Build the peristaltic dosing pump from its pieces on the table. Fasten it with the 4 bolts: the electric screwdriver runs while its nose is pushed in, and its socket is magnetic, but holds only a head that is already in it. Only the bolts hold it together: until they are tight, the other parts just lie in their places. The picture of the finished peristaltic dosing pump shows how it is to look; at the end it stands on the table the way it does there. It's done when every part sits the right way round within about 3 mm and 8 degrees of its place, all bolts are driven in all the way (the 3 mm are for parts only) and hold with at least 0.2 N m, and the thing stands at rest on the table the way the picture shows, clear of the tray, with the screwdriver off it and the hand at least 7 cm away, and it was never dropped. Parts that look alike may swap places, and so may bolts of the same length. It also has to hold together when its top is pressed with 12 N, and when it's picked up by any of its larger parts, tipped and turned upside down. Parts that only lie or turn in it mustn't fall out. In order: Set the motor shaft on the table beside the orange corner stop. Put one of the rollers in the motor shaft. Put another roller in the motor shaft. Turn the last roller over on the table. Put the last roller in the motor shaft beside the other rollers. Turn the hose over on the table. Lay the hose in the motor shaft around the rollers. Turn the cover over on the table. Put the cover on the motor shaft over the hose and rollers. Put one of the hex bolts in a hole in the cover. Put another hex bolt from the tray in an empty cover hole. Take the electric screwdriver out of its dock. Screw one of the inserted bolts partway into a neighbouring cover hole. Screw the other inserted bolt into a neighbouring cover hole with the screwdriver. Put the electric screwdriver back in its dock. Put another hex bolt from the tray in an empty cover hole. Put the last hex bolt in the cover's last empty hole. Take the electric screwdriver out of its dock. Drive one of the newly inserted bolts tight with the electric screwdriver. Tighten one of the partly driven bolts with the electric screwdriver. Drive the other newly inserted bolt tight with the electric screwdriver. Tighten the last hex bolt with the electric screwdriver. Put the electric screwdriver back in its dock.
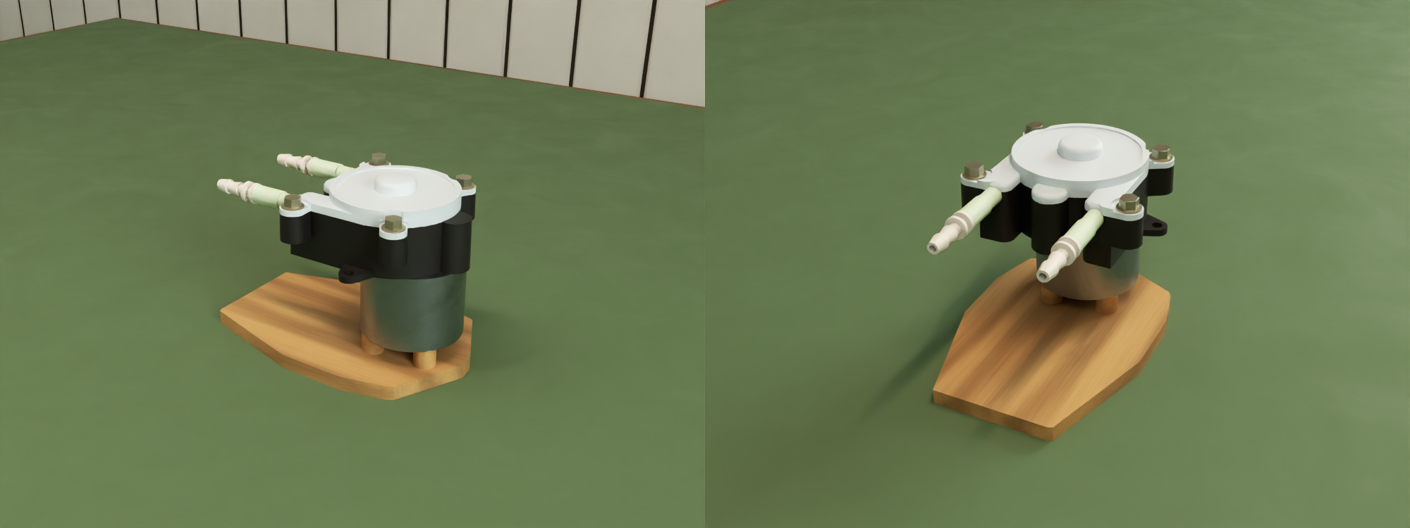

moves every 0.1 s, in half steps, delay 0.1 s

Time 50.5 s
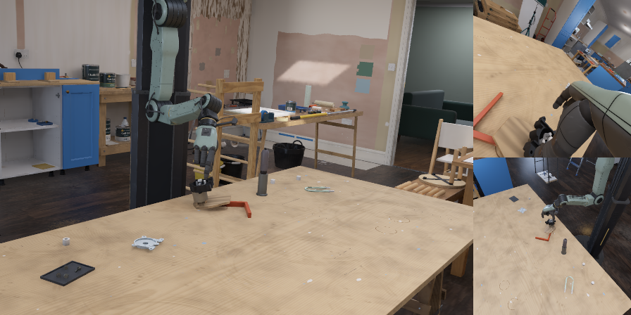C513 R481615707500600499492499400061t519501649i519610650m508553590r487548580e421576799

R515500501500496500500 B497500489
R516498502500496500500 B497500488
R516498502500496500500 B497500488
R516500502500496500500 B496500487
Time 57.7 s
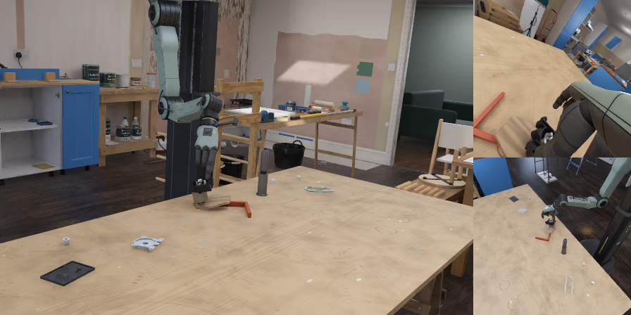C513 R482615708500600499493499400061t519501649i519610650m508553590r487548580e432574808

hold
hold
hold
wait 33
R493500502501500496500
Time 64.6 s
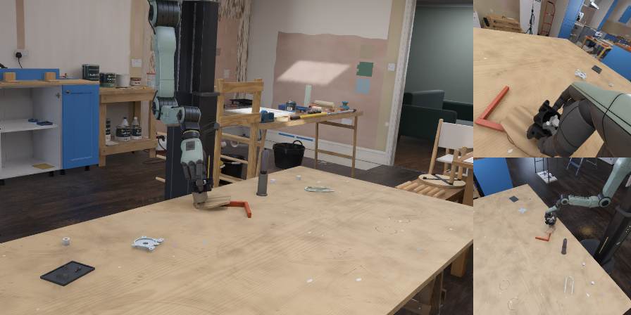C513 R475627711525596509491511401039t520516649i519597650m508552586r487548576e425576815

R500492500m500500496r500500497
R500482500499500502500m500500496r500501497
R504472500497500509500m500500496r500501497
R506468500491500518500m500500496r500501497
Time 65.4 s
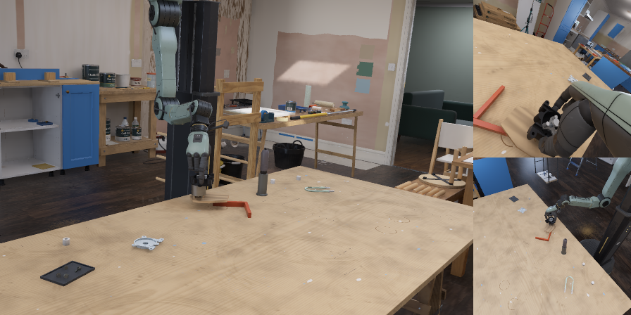C513 R476621712507600501489502401039t519517649i519597650m508553577r487550569e427576814

R522494544498504506500t502524496
R521496546
R522498544500502500500t500524496
R522498544500504500500
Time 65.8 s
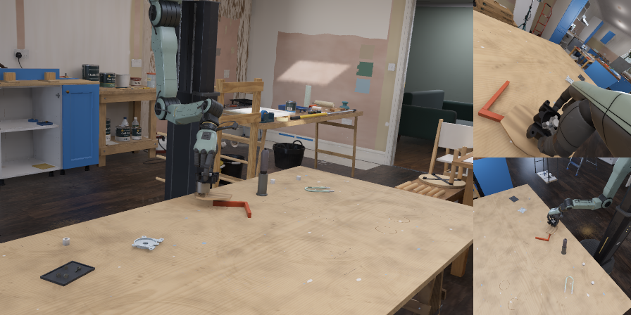C513 R481621720500600499486499401040t520516649i519596650m508554575r487552568e427576818

R520498544
R519496541502502501500
R519496535502502501500
R515496529
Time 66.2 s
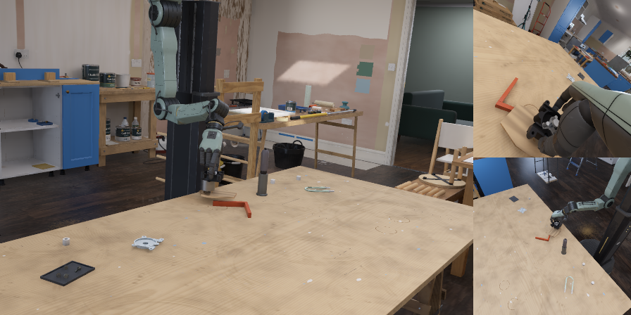C513 R485622730500600499484499401040t520516649i519597650m508555575r487552568e426576821

R512496524501502498500
R508498518
R505496510
hold
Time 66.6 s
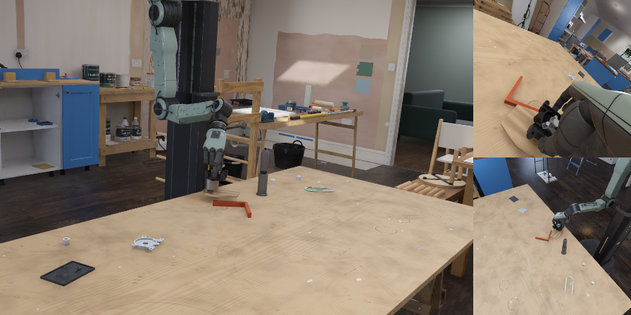C513 R488622735500600499482499402040t520516649i519596650m508555575r487552568e425577823

hold
hold
hold
Rt500524496
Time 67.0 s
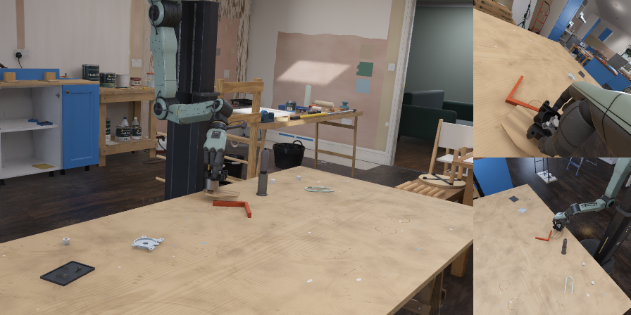C513 R488622736500600499482499402040t520516649i519597650m508555575r487552568e425577823

hold
hold
hold
hold
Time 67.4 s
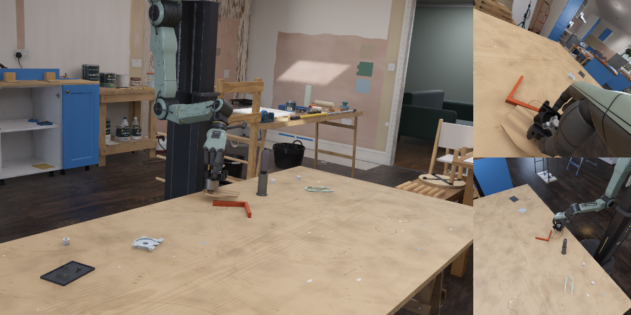C513 R488622736500600499483499402040t519516649i519597650m508555575r487552568e425577823

hold
hold
hold
hold
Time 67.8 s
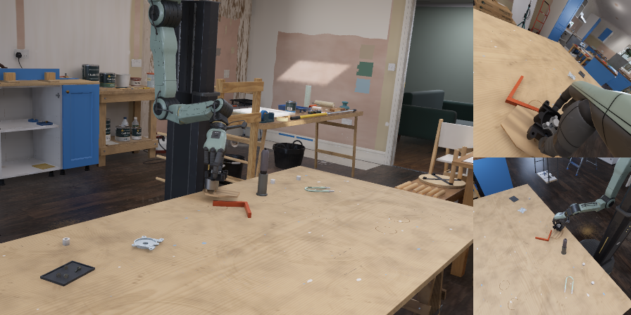C513 R488622735500600499483499402040t519516649i519597650m508555575r487552568e425577823

hold
hold
hold
hold
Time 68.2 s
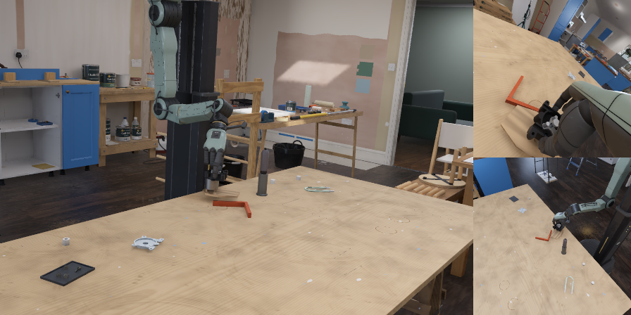C513 R488622735500600499483499402040t519516649i519597650m508555575r487552568e425577823

hold
hold
hold
hold
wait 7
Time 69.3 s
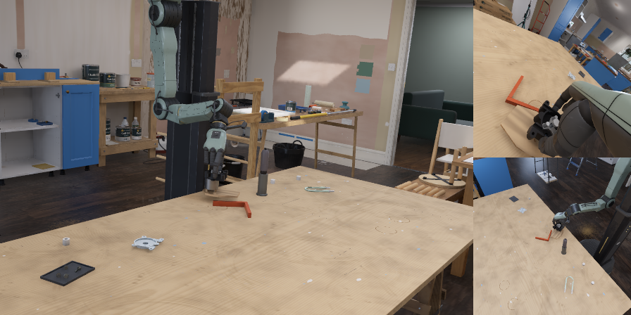C513 R488622736500600499483499402040t519516649i519597650m508555575r487552568e425577823

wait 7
R499500502
R498510499
R498518499
R498520499499502502500
R498514495
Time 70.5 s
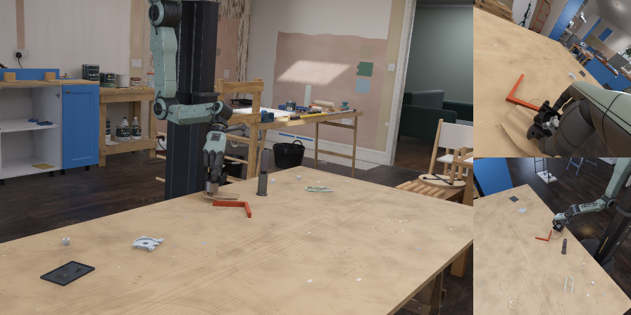C513 R488626735500600499483499402040t519516649i519597650m508555575r487552568e425577823

R500508487500500500500
R500506489
R500506496
hold
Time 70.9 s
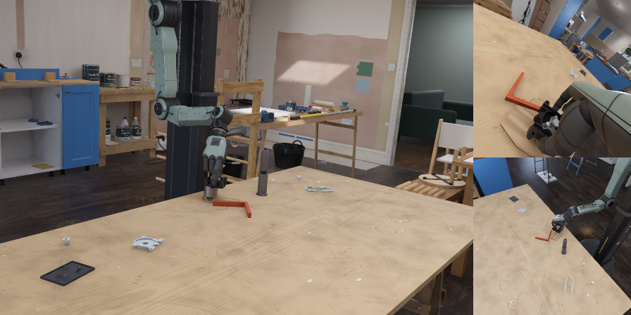C513 R488630733500600499482499402040t519516649i519597650m508555575r487552568e426576822

hold
hold
hold
R499504502t501522497i503478497
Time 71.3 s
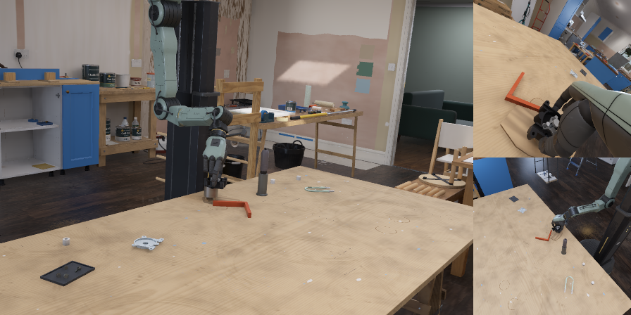C513 R488630733500600499482499402040t519516649i519596650m508555575r487552568e426576822

Rt500510499i501490499
Rt500499500i500500501
Ri500501500
Rt500499500
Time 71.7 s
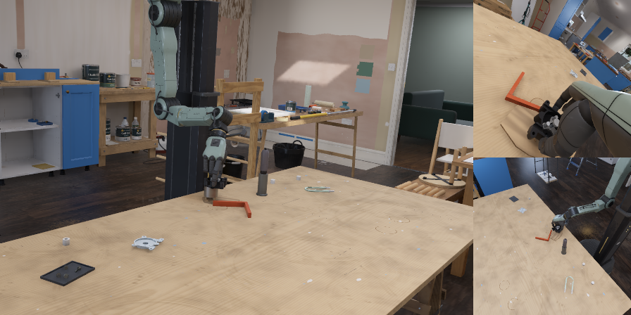C513 R488630733500600499482499402042t518515649i519598650m508555575r487552568e426576822

Rt500499500
Rt500498500i500501500
Rt500494500i500505500m500499502r500499502
Rt501491500i501509500m500498508r500498506
Rt501490500i501512500m500498509r500497508
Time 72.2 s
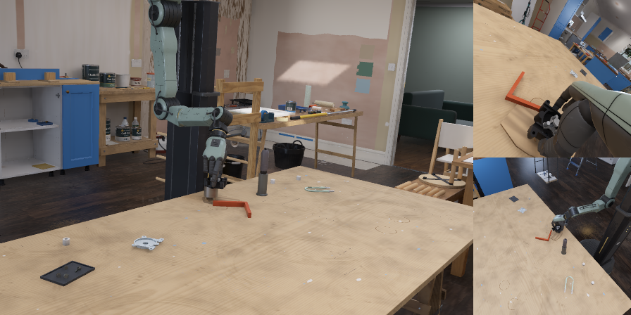C513 R488630733500600499482499402046t519512649i519600650m508554576r487552568e426576822

Rt501492500i501508500m500498509r500498508
Ri500503500m500500507r500499506
Rt500498500
hold
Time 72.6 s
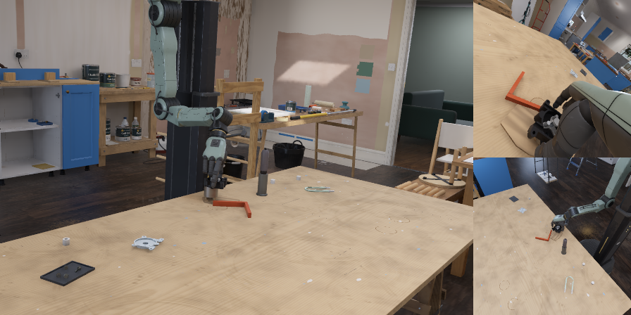C513 R488630733500600499482499402060t520502649i520611650m508552587r487549578e426576822

hold
Rr500500501
Rm500500501
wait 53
R500486500
R502466501t500501500i500498500
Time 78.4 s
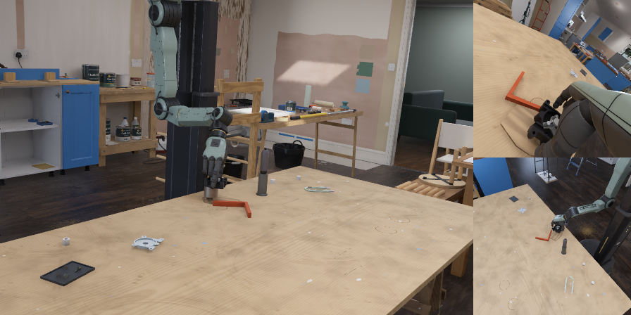C513 R488630733500600499482499402061t519501649i519611650m508552590r487549580e426576822

R504452512t500503500i500497500
R507448528501500498500t500509501i500491501m500500498r500500498
R508454548t500518500i501482500m500499496r500500496
R511466564501500496500t501524499i502477499
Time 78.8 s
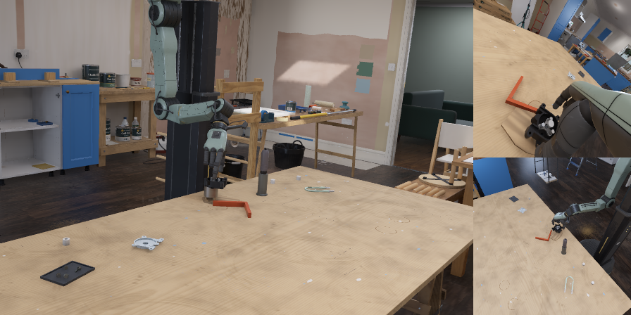C513 R489621736501600499482499402057t520504649i519607650m508552589r487549580e425577823

R514480567t501525497i502477497m500500496r500500496
R515494568501498496500t501524496i502478496m500500496r500500497
R515508568501498496500t499492501i498509501m499501504r500500504
R513520569501500496500t499489502i498511502
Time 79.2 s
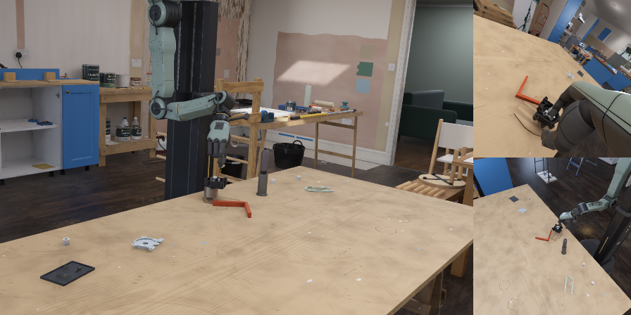C513 R492616751503600499482499402013t520533647i522579648m508552584r487549574e421577827

R513536569501500496500
R513550569500498496500t500501500i499500500
R512558564500498496500t500505500i500499500
R511562557t501512498i501492499m500500498r500500498
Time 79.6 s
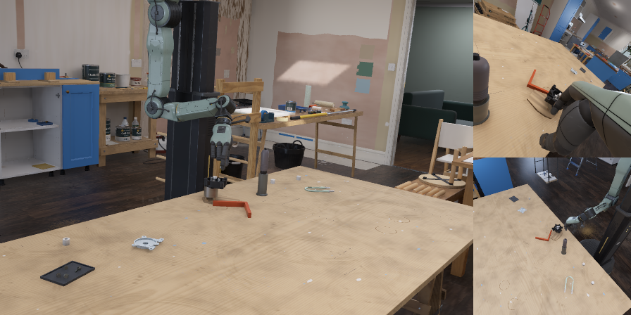C513 R495623766506600498483499401029t519523649i520590650m507552589r487549580e414577831

R508556548501498496500t501518496i502484497m501500496r500500496
R508546537t502525493i503475494
R504526523501500498500t502523493i503477493m500500496r500500497
R501510509t499487504i498510503m500500503r500499503
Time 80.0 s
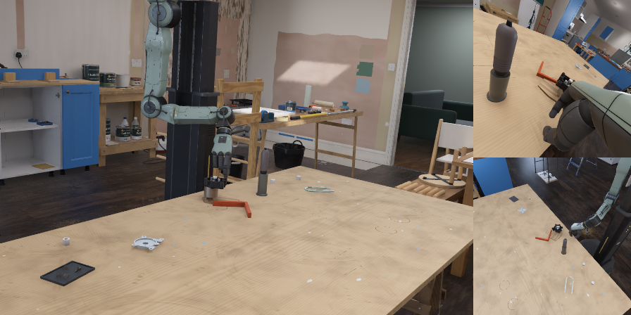C513 R497635777508600498484499401003t521542645i522574647m508552586r487549576e410577831

Rt498479506m500500503
Rm500500503r500500504
Rm500500502
Ri500501500 B495500500
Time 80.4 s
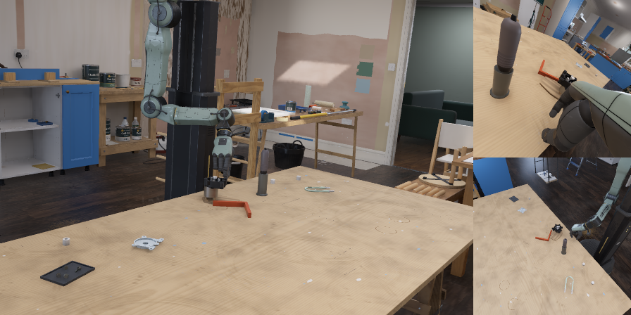C513 R497637778508600498484499401018t519531649i520583650m508552588r487548579e410577831

B486500500
B475500500
B464500499
B455500499
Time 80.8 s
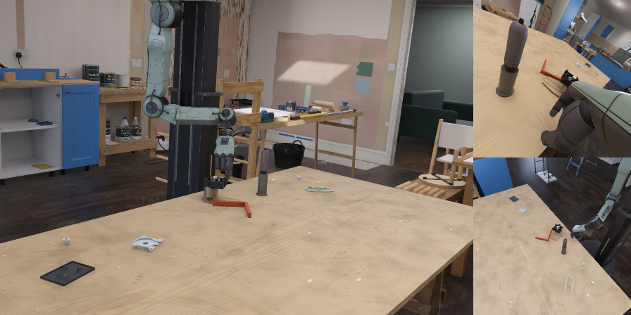C513 R500637782509600498484500401021t519528649i520584650m508552589r487549580e414577835

B449500499
B445500499
B444500499
B445500499
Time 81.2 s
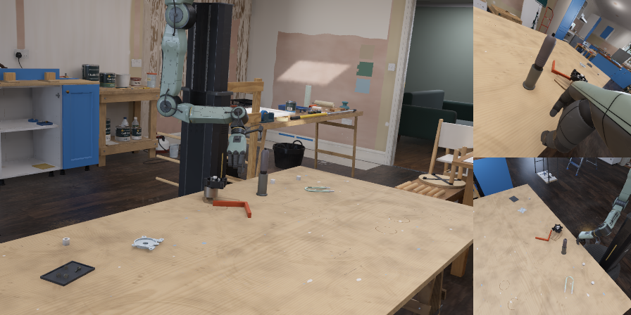C513 R514637799508600498483499401021t519528649i520584650m508552589r487549580e427577853

B449500499
B455500499
B463500500
B473500500
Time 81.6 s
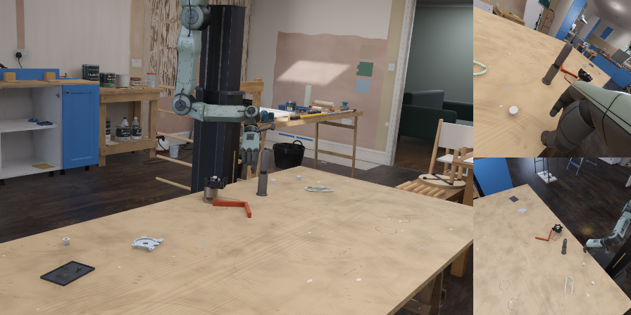C513 R529636817508600498483499401021t519528649i520584650m508552589r487549580e441577870

B484500500
hold
hold
hold
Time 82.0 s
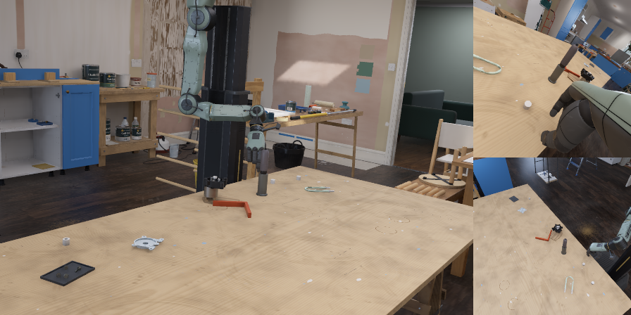C513 R534636823508600498483499401021t519528649i520584650m508552589r487549580e447577876

hold
hold
hold
hold
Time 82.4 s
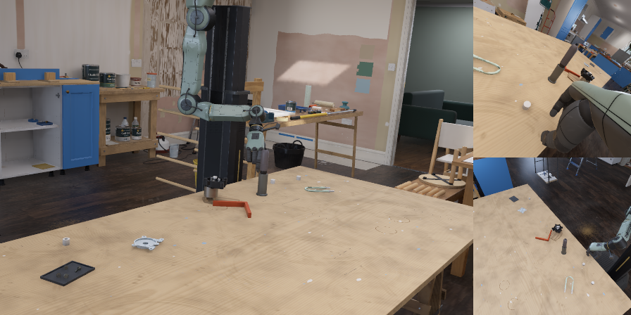C513 R533637823508600498483499401021t519528649i520584650m508552589r487549580e446577876

hold
hold
hold
hold
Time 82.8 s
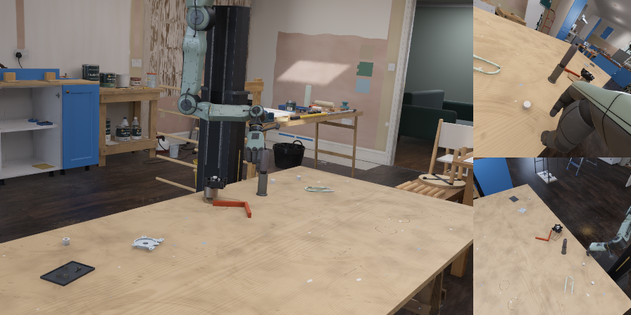C513 R533637822508600498483499401021t519528649i520584650m508552589r487549580e446577876

R506500496
R516500487
R527500480
R534500478
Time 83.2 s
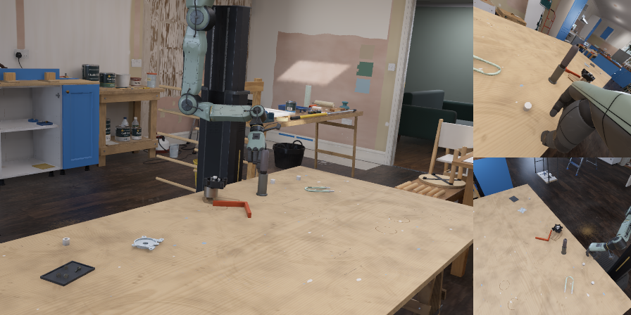C513 R535637821508600498483499401021t519528649i520584650m508552589r487549580e448577876

R531500480500498500500
R523500483
R513500488
hold
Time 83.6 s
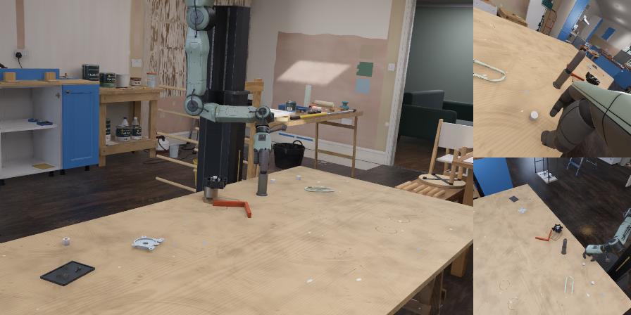C513 R541637817508600498484500401021t519528649i520584650m508552589r487549580e455577874

hold
hold
hold
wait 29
R500500500500496500500
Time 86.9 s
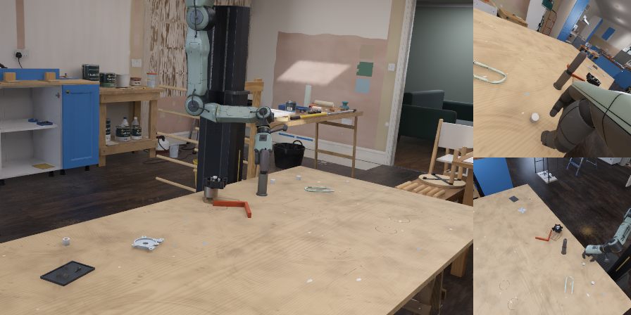C513 R542637816508600498484499401021t519528649i520584650m508552589r487549580e456577874

R503500499500488500500
R504502495498480499500
R505504493497472501500
R505504493499468502500
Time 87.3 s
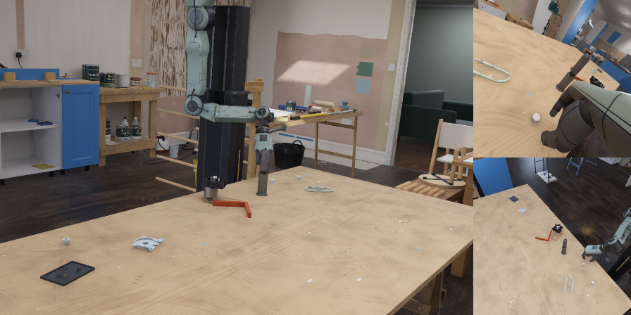C513 R542637816508600498493499400021t519528649i520584650m508552589r487549580e454577874

R505502493499466502500
R505502491497464501500
R507502494497464501500
R505502493499466502500
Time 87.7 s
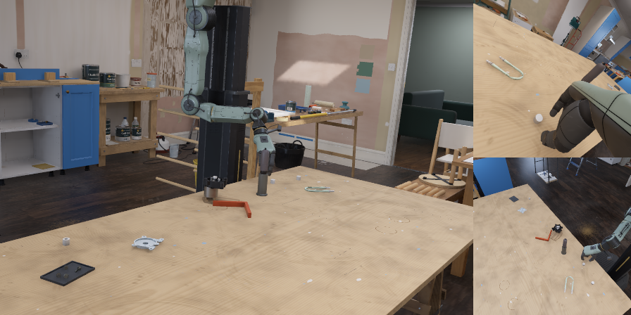C513 R543638814506600499519498402021t519528649i520584650m508552589r487549580e450577876

R505504493499464502500t500501500
R505506493499464502500i500499500
R505504493499464502500
R505504493499464502500
